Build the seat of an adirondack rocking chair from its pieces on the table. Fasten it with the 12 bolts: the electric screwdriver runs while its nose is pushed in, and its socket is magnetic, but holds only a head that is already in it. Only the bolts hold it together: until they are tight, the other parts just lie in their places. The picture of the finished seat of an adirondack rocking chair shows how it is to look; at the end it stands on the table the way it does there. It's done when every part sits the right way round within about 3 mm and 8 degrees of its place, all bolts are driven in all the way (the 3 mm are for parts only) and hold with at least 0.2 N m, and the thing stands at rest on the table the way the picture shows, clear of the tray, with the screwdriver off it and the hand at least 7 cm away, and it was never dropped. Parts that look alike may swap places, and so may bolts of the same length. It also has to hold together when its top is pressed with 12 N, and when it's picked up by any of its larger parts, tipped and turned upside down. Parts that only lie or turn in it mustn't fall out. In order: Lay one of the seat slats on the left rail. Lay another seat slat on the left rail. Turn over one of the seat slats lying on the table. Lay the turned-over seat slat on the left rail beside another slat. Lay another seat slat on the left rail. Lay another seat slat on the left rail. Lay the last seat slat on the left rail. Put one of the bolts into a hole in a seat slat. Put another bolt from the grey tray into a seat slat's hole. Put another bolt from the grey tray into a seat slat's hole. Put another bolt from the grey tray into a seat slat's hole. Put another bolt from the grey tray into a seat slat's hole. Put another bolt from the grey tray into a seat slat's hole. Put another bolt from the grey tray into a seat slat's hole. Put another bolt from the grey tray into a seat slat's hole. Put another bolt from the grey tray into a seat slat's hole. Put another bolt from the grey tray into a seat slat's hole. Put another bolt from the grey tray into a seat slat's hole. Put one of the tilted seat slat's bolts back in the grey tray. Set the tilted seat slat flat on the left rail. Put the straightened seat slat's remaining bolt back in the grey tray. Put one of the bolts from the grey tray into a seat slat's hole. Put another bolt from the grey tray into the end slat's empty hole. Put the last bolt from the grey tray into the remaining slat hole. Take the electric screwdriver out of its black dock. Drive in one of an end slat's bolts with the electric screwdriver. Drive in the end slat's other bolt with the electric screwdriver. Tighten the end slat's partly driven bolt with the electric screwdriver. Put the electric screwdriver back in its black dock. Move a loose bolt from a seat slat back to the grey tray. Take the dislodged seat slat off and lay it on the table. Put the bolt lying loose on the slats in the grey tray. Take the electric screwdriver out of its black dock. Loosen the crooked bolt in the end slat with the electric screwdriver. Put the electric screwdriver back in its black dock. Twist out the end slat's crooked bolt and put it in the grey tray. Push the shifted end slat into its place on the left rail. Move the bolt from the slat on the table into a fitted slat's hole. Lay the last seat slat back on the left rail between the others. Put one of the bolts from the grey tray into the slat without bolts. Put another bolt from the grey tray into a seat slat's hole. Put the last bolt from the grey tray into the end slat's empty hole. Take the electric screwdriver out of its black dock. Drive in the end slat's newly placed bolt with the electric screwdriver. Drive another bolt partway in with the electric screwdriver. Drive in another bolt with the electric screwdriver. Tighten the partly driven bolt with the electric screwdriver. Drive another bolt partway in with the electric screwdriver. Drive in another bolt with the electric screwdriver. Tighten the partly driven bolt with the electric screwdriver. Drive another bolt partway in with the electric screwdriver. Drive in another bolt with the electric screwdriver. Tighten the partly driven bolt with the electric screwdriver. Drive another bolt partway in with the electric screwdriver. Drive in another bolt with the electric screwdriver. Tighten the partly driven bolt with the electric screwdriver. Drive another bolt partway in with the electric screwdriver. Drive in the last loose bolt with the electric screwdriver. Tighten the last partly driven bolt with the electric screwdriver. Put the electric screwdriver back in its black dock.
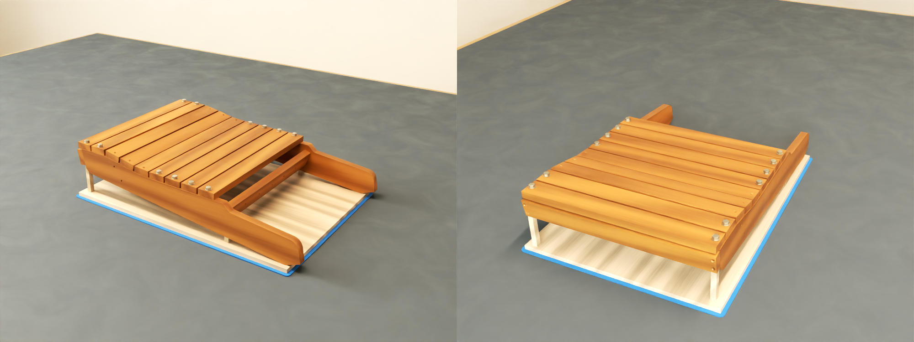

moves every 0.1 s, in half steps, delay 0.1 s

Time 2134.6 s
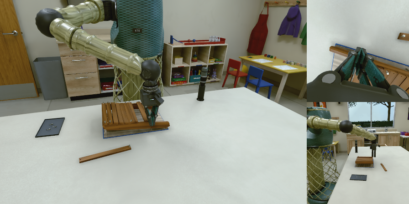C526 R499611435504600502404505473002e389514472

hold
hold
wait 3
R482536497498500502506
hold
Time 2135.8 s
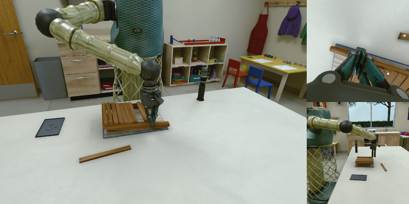C526 R499611435505600502404505474003e389515472

hold
hold
hold
hold
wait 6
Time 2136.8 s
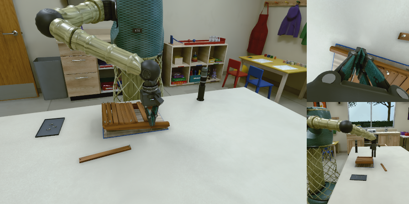C526 R499611435505600502404505474003e389515472

hold
hold
hold
hold
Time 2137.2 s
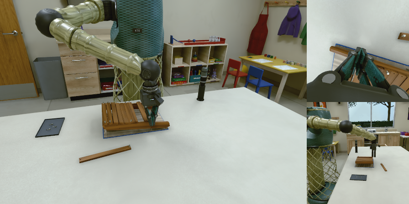C526 R499611435505600502404505474003e389515472

hold
hold
hold
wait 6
R486532497496498504500
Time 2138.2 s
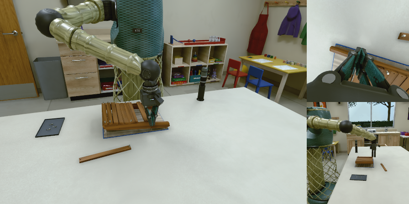C526 R499611435505600502404505474003e389515472

R490526499
R494520500
R498514500
R500508502
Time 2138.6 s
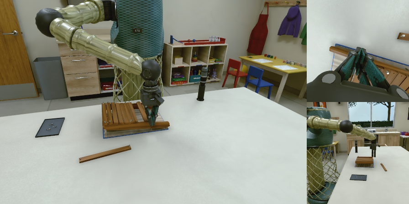C526 R499611435504600501404504474003e390514472

R502502502
R504496502
R506492502
R506486502
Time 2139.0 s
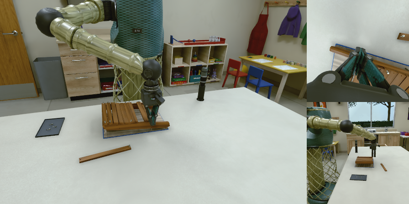C526 R500611436503600500404503473000e390513472

R504482502
R502488502
R500496502
hold
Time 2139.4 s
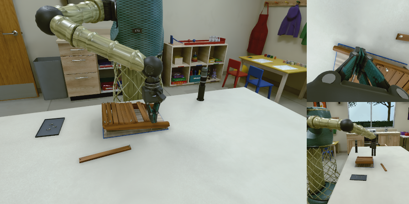C526 R501608436503600500404503473000e391511472

hold
R500500500
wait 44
R500494500
R500478500e494496500
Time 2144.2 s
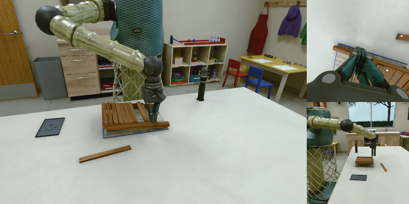C526 R501608436503600500404503473000e391511472

R495464490502502500500
R480460469504504502500
R466468444506506502515
R457492426508508503500
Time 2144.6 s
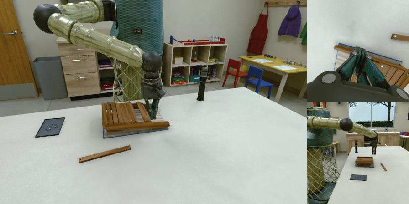C526 R499601433503600501403503474000e389509472

R453514417510510503500
R451526413512512505500
R451526415510512505500
R451528417508510505500
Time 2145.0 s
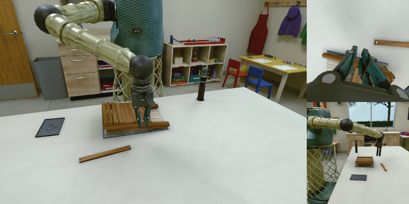C526 R489602416501600509402502482015e390511472

R455534425508510503500
R466548440506508504500
R480558461504506504500
R491552481
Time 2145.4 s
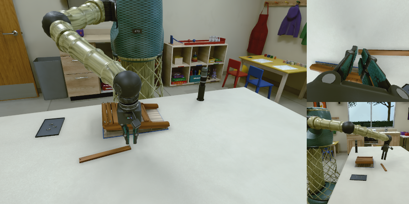C526 R479610400499599517401501489015e398518471

R498538494
R500518500
hold
hold
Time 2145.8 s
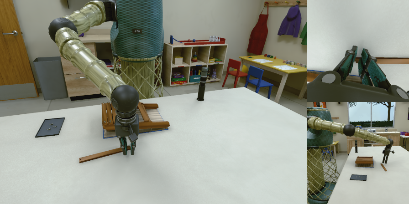C526 R478618397498598518400500490015e402523471

hold
hold
hold
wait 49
R500502504
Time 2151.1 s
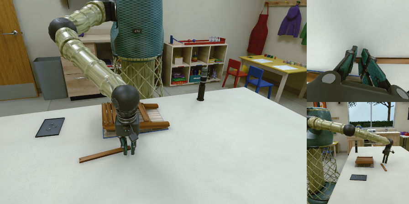C526 R478618397498599517400500490015e402522471

R500504508
R499504510
R499506510
R499506510
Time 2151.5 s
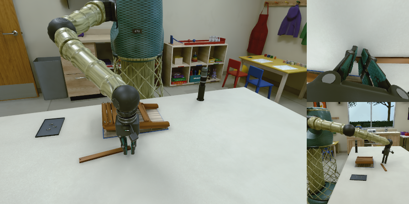C526 R478619399498599517400500490015e401523471

R498508508
R500508504
R500508504
hold
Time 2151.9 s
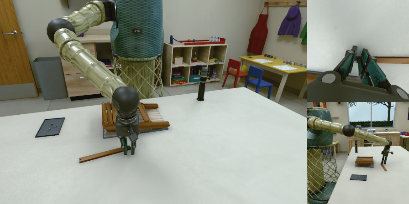C526 R478621400498599517400500490015e400523472

R500502502
R500502502
hold
hold
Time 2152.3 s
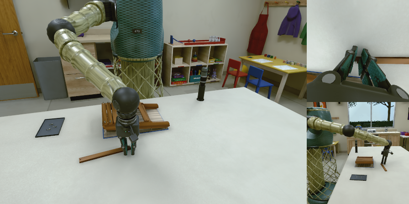C526 R478622401498599517400500490015e400524472

R502500500
hold
hold
hold
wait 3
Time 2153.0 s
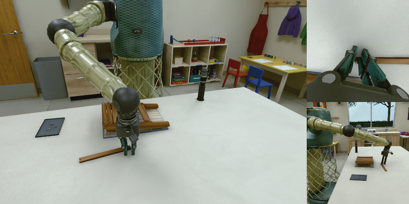C526 R478622401498599517400500490015e400524472

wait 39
R500500500500500500485
hold
hold
hold
hold
hold
hold
hold
hold
hold
hold
hold
hold
R500498500
R500496500
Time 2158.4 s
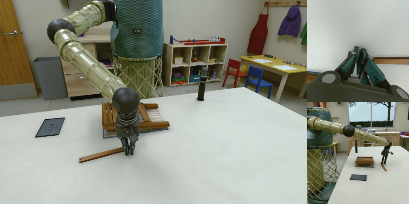C526 R478622401498599517400500490006e400524472

R502494500
R502494500
R502494500
R500492500
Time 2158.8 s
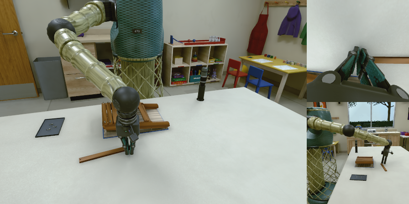C526 R478621400498599517400500490006e400523472

R500490500
R502488498
R504488498
R504488498
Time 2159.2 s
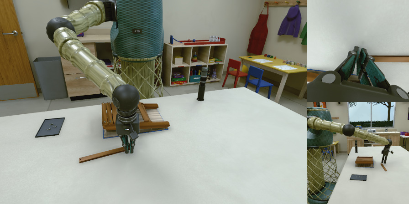C526 R478619400498599517400500490006e399522472

R502488500
R500488500
R500488498
R502488498
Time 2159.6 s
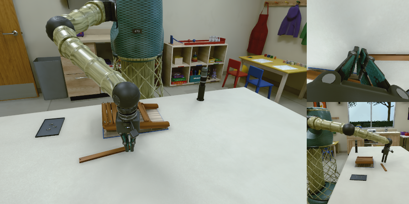C526 R478616400498599517400500490006e399521471

R502490498
hold
hold
hold
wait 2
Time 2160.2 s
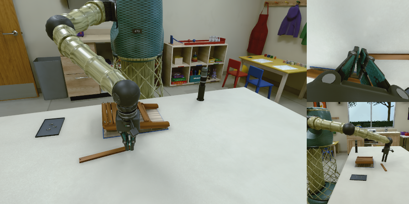C526 R478615399498599517400500490006e399520471

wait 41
R500492502
R500476502
R500456508498500498500
R503440520496496496500
R506434540494492494500e444466507
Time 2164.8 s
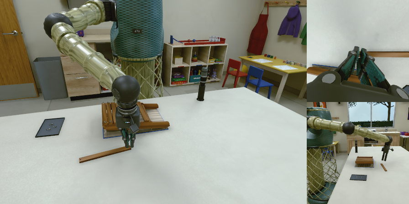C526 R478612400498599517400500490006e397517471

R510446566492488493500
R513462583491486491500
R514476589491486489500
R511490583491488489500
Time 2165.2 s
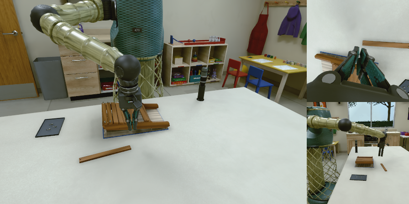C526 R481599413503600509402504482006e383510473

R508512570494490492500
R507530546496492496500
R505536520
R502530506
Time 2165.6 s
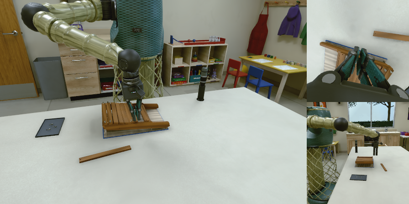C526 R482600427508600504404508474006e374509476

R500514502
hold
R500498500
hold
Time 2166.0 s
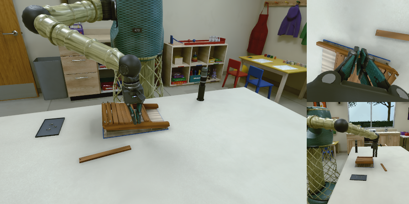C526 R483604428508600504404509474006e375511476

hold
hold
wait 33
R500502504
R498504506
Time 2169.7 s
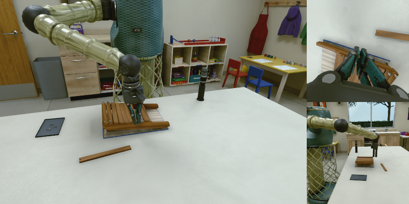C526 R483604428508600504404509474006e375511476

R498504508
R498502508
R500502506
R500502504
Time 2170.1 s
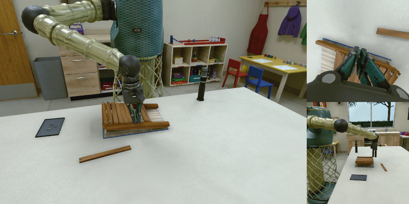C526 R482605430508600504404509474006e374511476

R500502502
R500502502
hold
R500500500
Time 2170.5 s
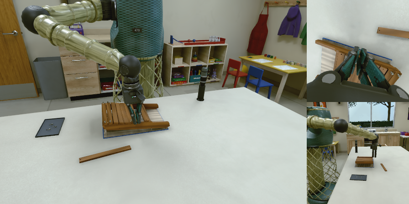C526 R482605430508600504404509474006e374511476

hold
hold
hold
hold
hold
hold
hold
hold
hold
hold
hold
R500500502
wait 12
R500500500
hold
hold
R500502500
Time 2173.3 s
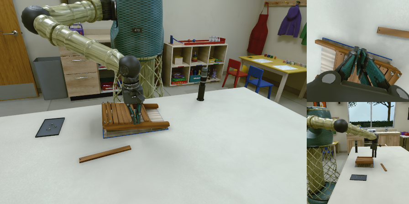C526 R482605430508600504404509474006e374511476

hold
R502504500
hold
R500500500
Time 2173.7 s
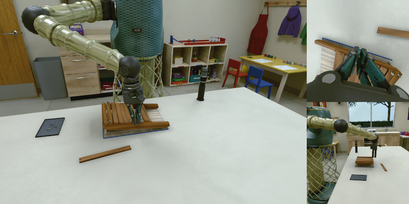C526 R482606430508600504404509474006e374512476

R500496500
hold
hold
hold
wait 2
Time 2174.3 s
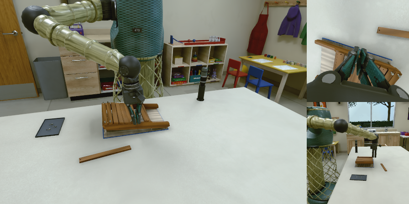C526 R482606430508600504404509474006e374512476

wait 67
R502498502
hold
hold
hold
hold
hold
hold
hold
hold
hold
hold
hold
hold
hold
hold
hold
hold
hold
R500502500
hold
R500502500
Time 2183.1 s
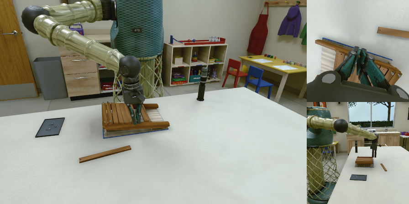C526 R482606430508600504404509474006e374512476

R500502500
R502504500
hold
R500502502
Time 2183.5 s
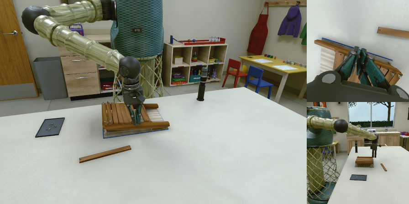C526 R482606430508600504404509474006e374512476

hold
hold
hold
hold
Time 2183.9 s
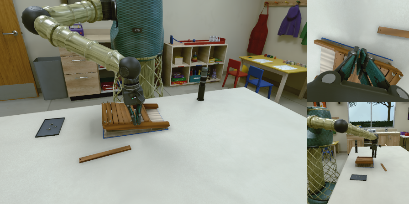C526 R482607430508600504404509474006e374512476

R502500500502502500500
R502500500502502498500
R502500498
hold
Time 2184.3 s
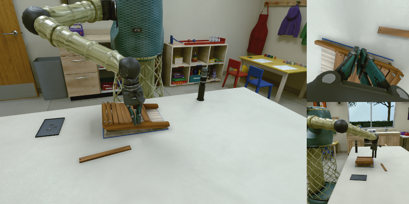C526 R482607430509600505404510475006e374512476

R502500500
hold
R504500500
R504500500
